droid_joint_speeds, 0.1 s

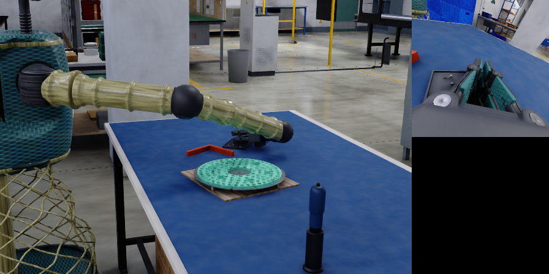R joints 88 35 66 57 -4 -91 66, 843 -175 32, -45 85 -26, 88 47 0, 6. Torso joints 511. Base. Camera -30 -2163 646, 33 90 -27, 94 -35 0

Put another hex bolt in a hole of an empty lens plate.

[0.04, 0.01, -0.01, 0.04, 0.01, 0.01, 0.03, 1.00, 0.000, 0.000, 0.000, 0.00]
